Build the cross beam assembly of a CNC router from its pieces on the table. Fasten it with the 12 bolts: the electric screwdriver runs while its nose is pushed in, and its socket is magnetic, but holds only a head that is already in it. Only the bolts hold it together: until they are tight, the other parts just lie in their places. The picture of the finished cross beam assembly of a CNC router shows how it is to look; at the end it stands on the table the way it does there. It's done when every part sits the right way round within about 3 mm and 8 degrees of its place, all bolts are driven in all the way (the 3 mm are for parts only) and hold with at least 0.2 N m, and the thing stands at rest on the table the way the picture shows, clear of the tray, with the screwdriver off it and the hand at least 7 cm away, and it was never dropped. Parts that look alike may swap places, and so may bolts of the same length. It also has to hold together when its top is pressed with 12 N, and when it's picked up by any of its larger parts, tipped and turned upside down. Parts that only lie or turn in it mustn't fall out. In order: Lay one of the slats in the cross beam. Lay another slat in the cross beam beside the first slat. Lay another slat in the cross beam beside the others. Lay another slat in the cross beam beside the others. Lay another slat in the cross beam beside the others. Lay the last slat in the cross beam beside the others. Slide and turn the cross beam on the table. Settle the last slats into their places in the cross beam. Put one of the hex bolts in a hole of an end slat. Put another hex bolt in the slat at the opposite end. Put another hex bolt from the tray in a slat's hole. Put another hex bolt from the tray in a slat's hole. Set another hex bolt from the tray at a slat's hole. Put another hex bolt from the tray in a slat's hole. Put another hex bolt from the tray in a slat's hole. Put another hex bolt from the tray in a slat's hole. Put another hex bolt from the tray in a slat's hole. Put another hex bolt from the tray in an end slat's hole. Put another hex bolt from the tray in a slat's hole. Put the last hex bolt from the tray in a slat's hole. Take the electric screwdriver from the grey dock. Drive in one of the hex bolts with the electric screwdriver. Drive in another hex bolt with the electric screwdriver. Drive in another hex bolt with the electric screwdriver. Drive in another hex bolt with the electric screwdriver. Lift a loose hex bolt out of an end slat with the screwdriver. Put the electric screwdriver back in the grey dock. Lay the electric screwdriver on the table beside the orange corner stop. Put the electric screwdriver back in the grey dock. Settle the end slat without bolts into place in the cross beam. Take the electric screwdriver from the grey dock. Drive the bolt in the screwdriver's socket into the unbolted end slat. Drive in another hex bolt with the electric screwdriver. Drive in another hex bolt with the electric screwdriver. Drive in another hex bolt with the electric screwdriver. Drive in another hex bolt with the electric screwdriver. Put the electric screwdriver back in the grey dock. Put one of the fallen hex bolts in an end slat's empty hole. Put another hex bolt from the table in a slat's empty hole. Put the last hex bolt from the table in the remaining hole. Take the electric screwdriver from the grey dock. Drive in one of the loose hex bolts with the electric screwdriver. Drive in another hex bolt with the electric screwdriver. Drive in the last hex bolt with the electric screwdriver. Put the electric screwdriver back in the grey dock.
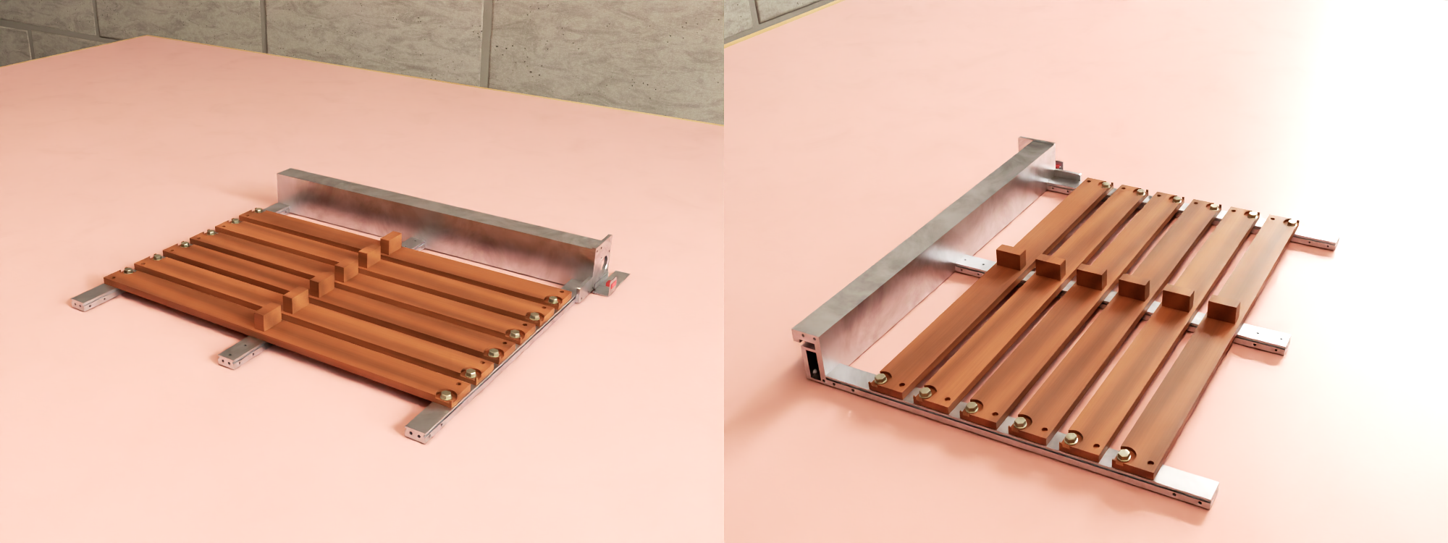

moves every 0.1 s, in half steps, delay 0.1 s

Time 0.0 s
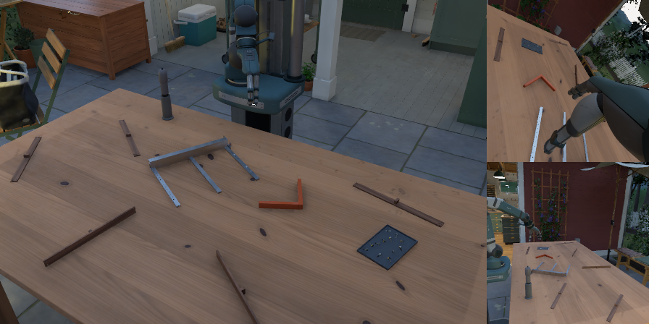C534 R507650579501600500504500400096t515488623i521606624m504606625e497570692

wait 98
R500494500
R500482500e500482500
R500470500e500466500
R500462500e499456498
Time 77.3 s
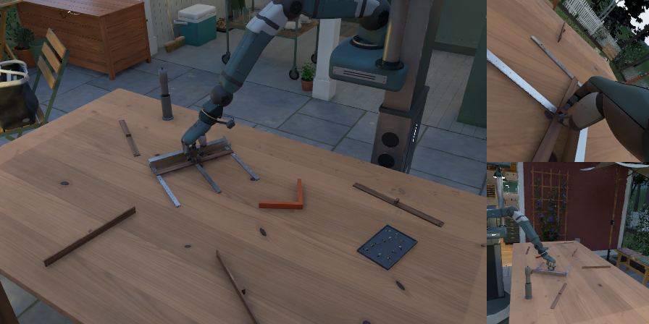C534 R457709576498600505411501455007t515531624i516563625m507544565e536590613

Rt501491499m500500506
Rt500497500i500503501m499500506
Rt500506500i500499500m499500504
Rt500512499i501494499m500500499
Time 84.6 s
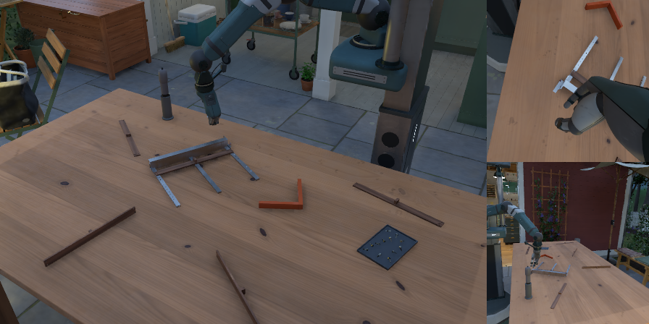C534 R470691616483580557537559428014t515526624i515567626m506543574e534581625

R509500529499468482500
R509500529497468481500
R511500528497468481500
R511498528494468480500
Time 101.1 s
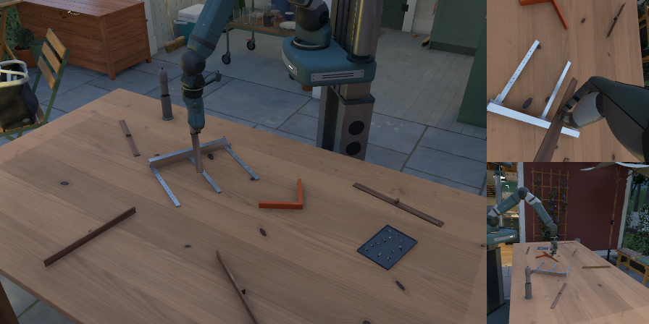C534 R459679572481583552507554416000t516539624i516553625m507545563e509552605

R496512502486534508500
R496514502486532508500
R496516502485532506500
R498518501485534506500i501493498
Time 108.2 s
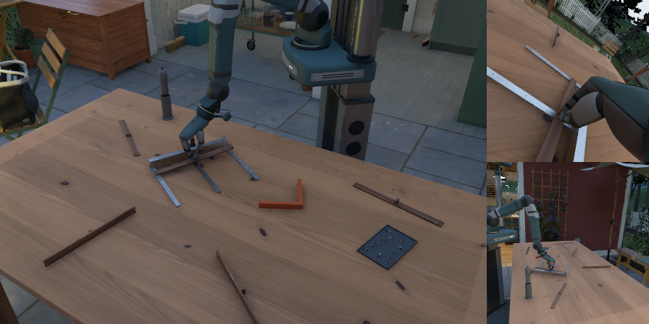C534 R457706576505600492409501458000t516539624i516553626m507545563e495568606

R498500501499502498500
hold
hold
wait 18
R502502499497500504500
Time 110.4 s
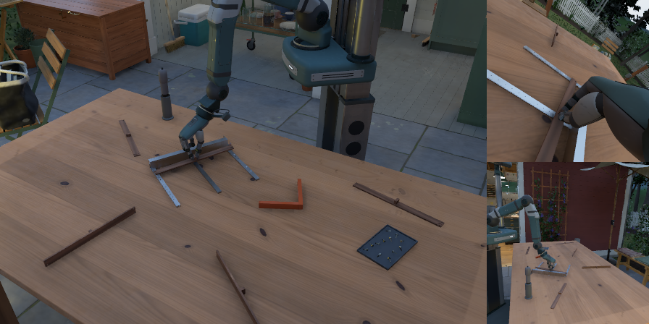C534 R456706576506599492409502459000t515539624i516553626m507545563e495568606

R504506495496500505500
R504508495
R502506499498500501500
R501504502
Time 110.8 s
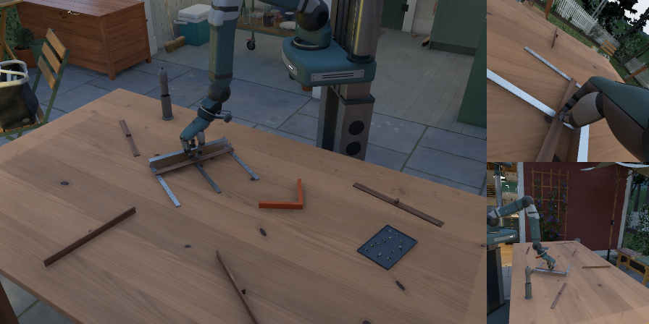C534 R457707576504599490409499459000t515539624i516553626m507545563e495569605

R501504502
R498502501
R497502499501498502500
R496500502503498501500
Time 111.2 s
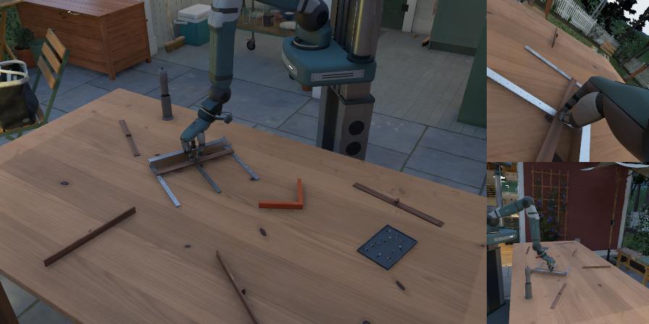C534 R457708576503599490409499459000t515539624i516553626m507545563e494570605

R496500502503498501500
R499500503501498502500
R501502502499500503500
R500504500497500504500
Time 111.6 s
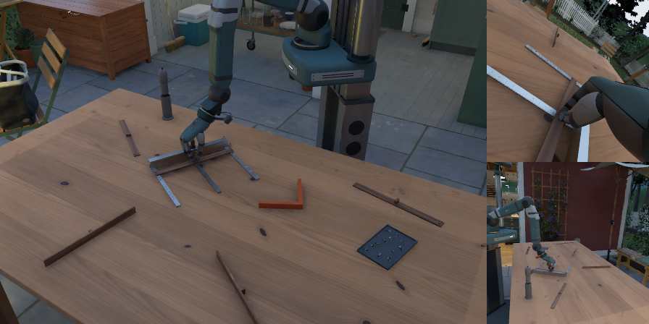C534 R457708576502600491409498458000t515538624i516553625m507545563e494570605

R500504500
hold
hold
R500502500
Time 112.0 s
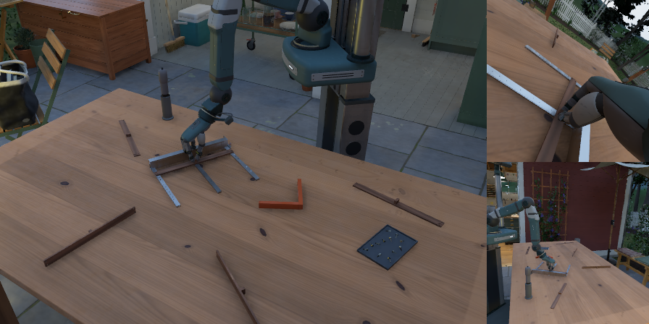C534 R457709576501599490409496458000t515538624i517553625m507545563e494571605

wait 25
Rt501505498i501496498
Rt500502500i500499500
Rt500499500i500501500
Rt500496500i499503500
Rt500494500i499507500m500500501
Rt500486500i498516500m500501503
Rt500485500i499512500m500499506
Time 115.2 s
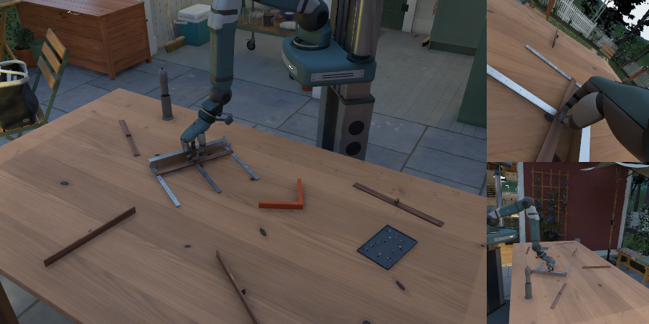C534 R457709576501599490409496458002t515534624i516558626m507545564e494571605

Rt500487500m500500506
Ri500501500m500500505
Rm500499505
hold
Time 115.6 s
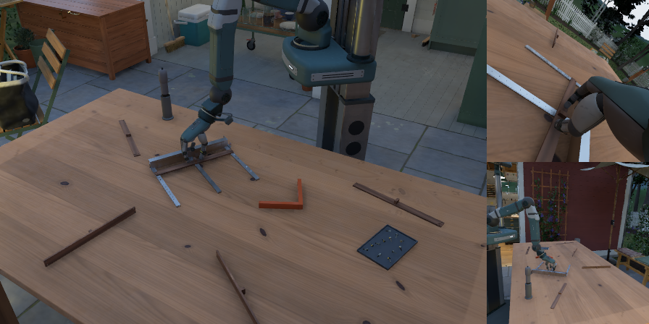C534 R457709576501599490409496458019t515522624i515568626m507545571e494571605

Rt500498500
R501498502t500499501m500500501
R501492502t500500501
R501484502t500503501
R507476508t500505500
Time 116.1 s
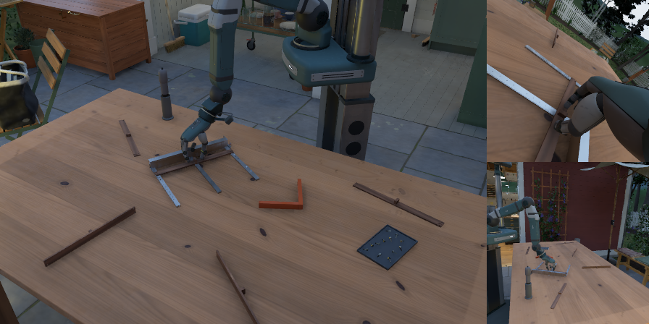C534 R457708576501599490409496458020t515521624i515567626m507544574e494570605

R514474517500502500500
R523480526t500503500
R527488529500502500500
R521494523500502500500t500501500
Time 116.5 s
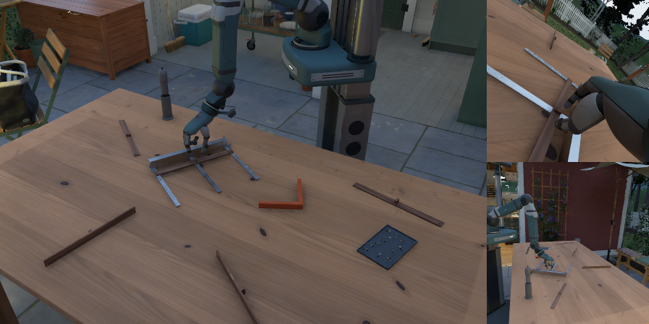C534 R460703580500599490409496459015t515525625i515567626m507544574e496565608

R513496516
hold
hold
hold
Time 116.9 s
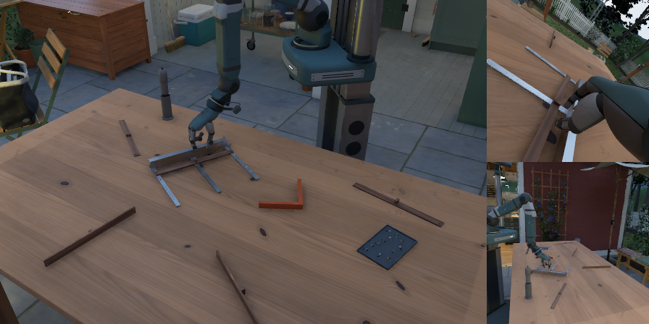C534 R463702583500600490409496460014t515526625i515567626m507544574e496564609

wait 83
R500498500
R500484500501498502500
R500466500502494504500
R482454496506492506500
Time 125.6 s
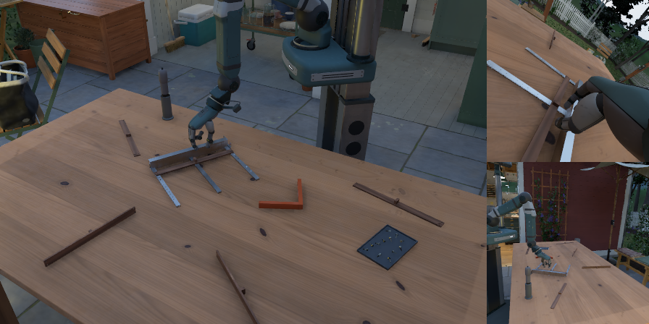C534 R463699583499600491409495458014t515526625i515567626m507544574e498560610

R460448494508488507500
R435462494513486511500
R416484495516484512500
R408498497517482514500
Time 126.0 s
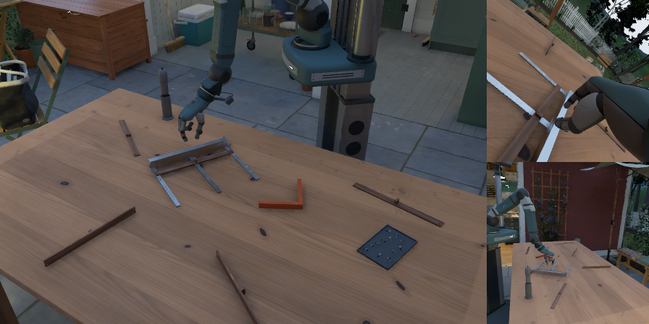C534 R452691582493600498414493450014t515526625i515567626m507544574e500556613

R405500501518480517500
R406500507520480516500
R408502511520480516500
R409500513521480518500
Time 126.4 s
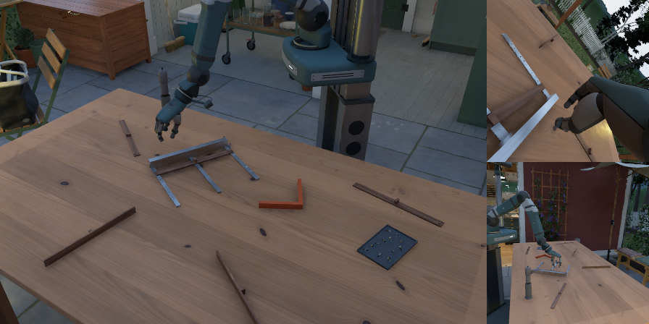C534 R431691583481598511423492437014t515526625i515567626m507544574e495561615

R407498514520480516500
R407498516519482515500
R408500520519484515500
R410500526518488513500
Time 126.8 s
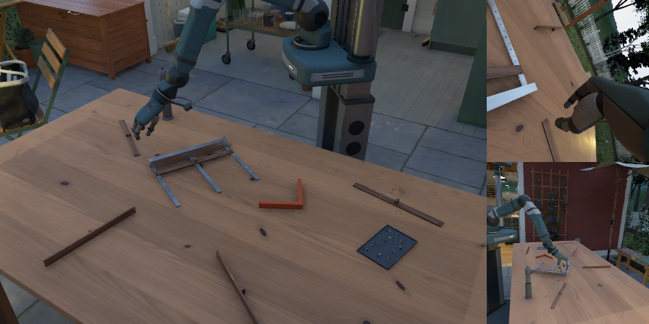C534 R411691587468592523433495426014t515526625i515567626m507544574e490568617

R409498529516490512500
R410498530514494509500
R412498531510498506500
R421504531506502506500
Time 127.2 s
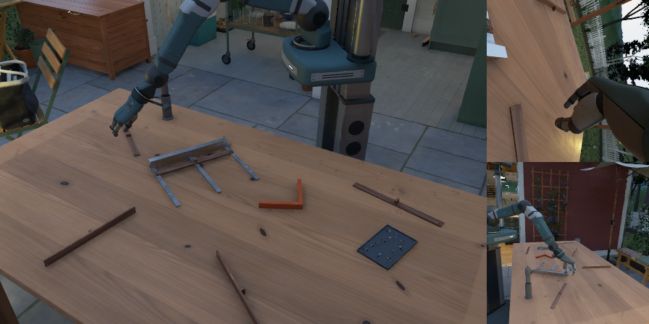C534 R390691593460586531438500421014t515526625i515567626m507544574e484577620

R433514527502504504500
R454528520500504500500
R476538511498504501500
R489530506
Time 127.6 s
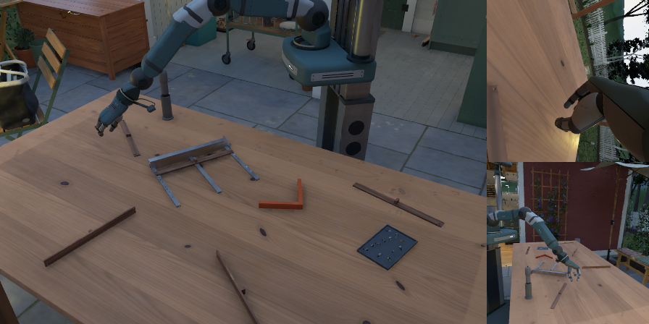C534 R378695598460585533436501423014t515526625i515567626m507544574e479589623

hold
hold
hold
hold
hold
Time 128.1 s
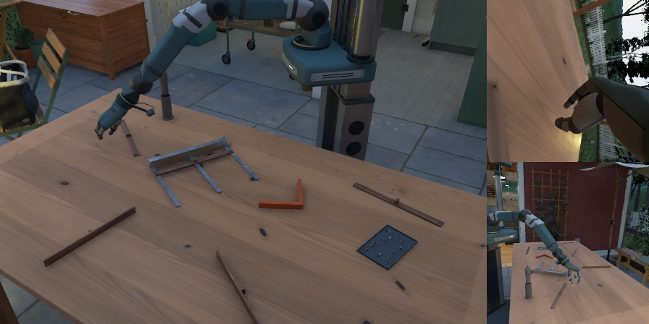C534 R377698599460585533436500423014t515526625i515567626m507544574e478593623

B495500500
B483500500
R504498498 B467500504
R509494486500498500500 B455499511
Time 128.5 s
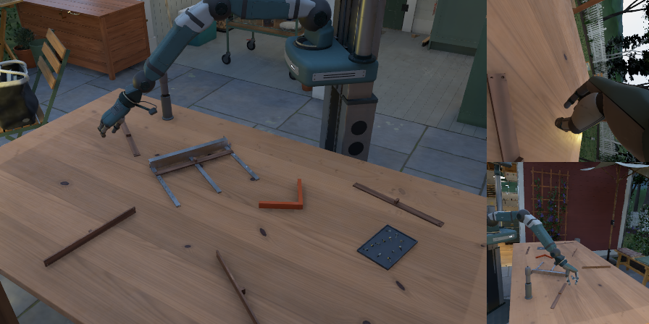C534 R380698605461585534434500425014t515526625i515567626m507544574e481593626

R511494474500496500500 B450498513
R506498481500496500500 B452498512
R500502496 B460498509
R497502506500500500500 B472498507
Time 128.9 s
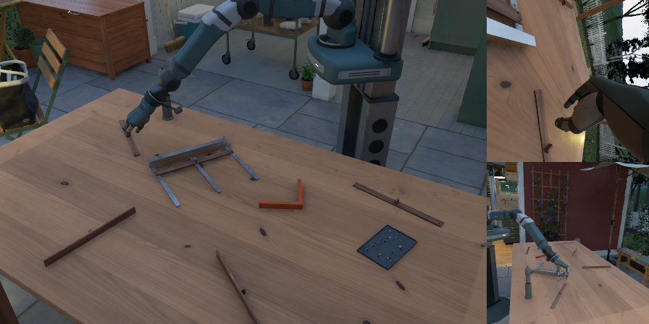C534 R403697602460585533436500423014t515526625i515567626m507544574e501593627

R496502509 B489498507
B500498509
R495506496 B506498513
R505500484500498500500 B508498522
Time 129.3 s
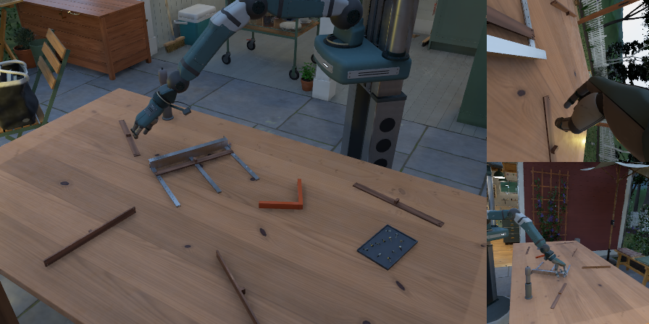C534 R408698598459585532438500421014t515526625i515567626m507544574e509593626

R513498466500494500500 B511498532
R516500453500492500500 B514498541
R518502449500492500500 B517499550
R523500449500492500500 B519499559
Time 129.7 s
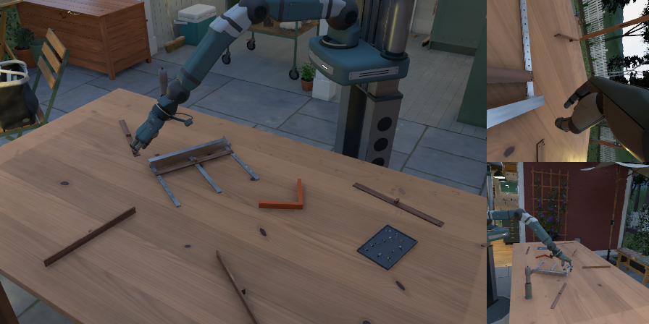C534 R414698563454585524453500412014t515526625i515567626m507544574e509593608

R526498452500492500500 B521499566
R526500456500492500500 B523499572
R525502462500494500500 B525500579
R527500465500494500500 B526500584
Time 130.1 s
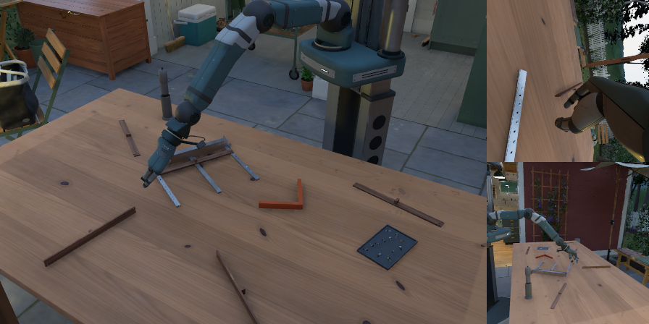C534 R430698522449585514474500403014t515526625i515567626m507544574e511593590

R526498472500494500500 B526500586
R519500481 B526501588
R514500488 B526501589
R510500493 B526501586
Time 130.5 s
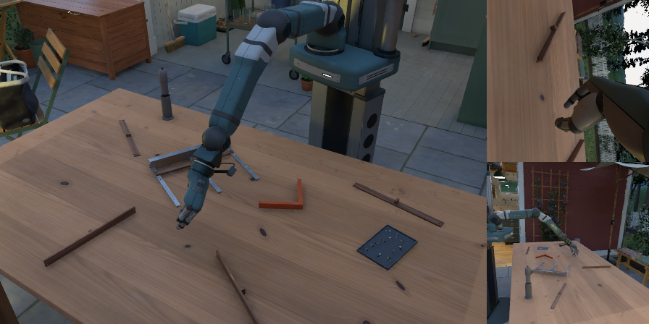C534 R461698477448585499501500400014t515526625i515567626m507544574e521593565

R500500500500500500500 B526501584
R491500505 B524501580
R484498509500502500500 B522501575
R477498512500504500500 B520501567
